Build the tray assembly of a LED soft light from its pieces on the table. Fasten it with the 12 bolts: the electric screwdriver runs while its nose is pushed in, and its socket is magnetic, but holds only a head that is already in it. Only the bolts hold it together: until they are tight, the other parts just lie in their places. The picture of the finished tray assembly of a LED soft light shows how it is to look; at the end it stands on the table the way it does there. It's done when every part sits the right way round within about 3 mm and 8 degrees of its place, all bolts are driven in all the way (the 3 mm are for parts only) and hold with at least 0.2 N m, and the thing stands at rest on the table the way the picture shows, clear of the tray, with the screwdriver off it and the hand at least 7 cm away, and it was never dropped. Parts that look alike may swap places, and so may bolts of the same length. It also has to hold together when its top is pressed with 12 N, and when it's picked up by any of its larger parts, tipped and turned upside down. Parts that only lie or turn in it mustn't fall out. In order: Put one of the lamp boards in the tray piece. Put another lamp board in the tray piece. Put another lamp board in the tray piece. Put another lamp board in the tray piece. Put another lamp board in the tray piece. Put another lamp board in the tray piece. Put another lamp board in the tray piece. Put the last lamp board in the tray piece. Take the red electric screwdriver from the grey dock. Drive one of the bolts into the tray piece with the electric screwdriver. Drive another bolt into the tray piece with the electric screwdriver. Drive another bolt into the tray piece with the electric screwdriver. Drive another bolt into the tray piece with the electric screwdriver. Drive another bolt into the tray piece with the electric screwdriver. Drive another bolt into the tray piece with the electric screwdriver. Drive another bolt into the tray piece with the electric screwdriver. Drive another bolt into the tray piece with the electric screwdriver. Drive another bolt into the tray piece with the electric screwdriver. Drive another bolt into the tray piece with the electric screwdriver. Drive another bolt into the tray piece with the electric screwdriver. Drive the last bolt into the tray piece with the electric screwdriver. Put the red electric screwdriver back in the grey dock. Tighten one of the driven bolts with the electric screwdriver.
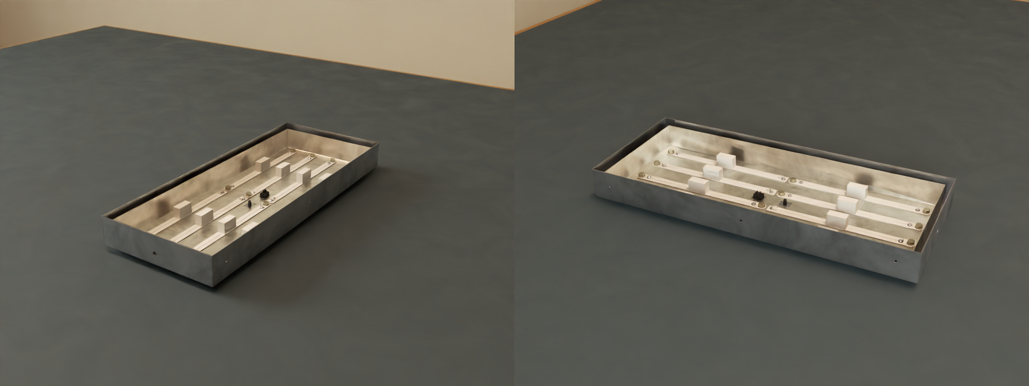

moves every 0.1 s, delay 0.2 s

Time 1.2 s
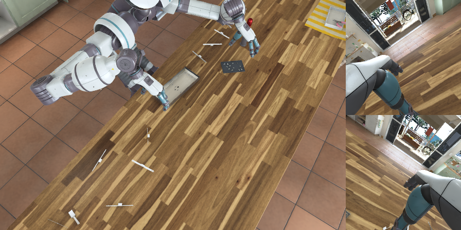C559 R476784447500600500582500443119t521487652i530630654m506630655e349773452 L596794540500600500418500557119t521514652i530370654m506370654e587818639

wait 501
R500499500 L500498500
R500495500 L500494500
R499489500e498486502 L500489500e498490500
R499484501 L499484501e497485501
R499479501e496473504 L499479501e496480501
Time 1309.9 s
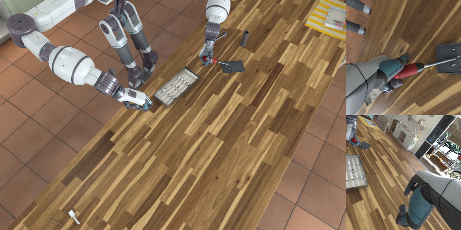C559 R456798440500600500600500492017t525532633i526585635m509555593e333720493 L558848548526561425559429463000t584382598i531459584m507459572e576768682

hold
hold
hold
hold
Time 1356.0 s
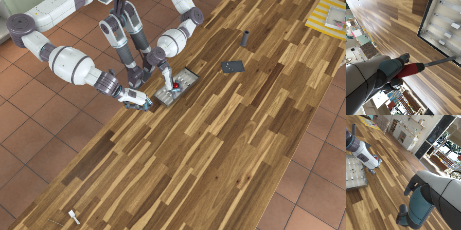C559 R456797440500600500600500492017t525532633i526585635m509555593e334720493 L519822490594530487526457587000t584382598i531459584m507459572e528806616

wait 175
L499496500e506494497
L500490500e513484493
L508481504501501502500e522479498
L522474510502503505500
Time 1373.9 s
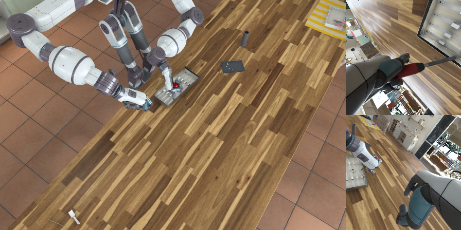C559 R456798440500600500600500492017t525532633i526585635m509555593e334720493 L519822490594530487526457587000t584382598i531459584m507459572e529805616

L535480514505507509500
L545490513508512513500
L547500510511518517500
L543507506512523520500
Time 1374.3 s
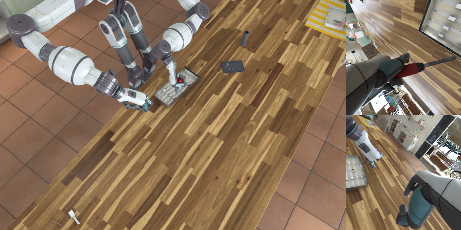C559 R456798440501600500600499492017t525532633i526585635m509555593e334720493 L526814493592536483533456584000t584382598i531459584m507459572e540798619

L536511504513525520500
L528513504514526519500
L522513506514528517500
L518514509514529515500
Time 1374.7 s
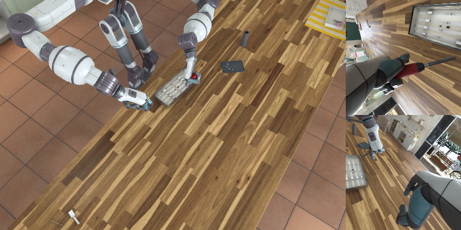C559 R457797441500600500600500492017t525532633i526585635m509555593e334720493 L542817496572560466566456561000t584382598i531459584m507459572e554790632

L514514512514529514500
L510513515514530512500
L506514520514531509500
L503515526513531506500
